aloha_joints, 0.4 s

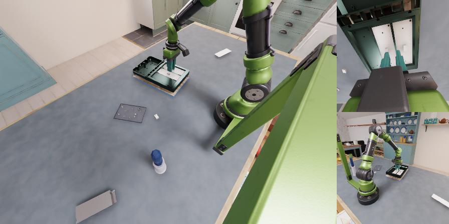R joints -14 25 -19 106 -4 57 -33, 412 -7 88, 3 1 -100, 14 -99 0, 19. Camera 27 448 533, 36 -41 -84, -75 -67 0
[-0.243, 0.443, -0.324, 1.856, -0.070, 0.988, -0.579, 0.20]

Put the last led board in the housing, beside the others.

[-0.068, 0.390, -0.372, 1.879, -0.066, 0.992, -0.740, 0.08]
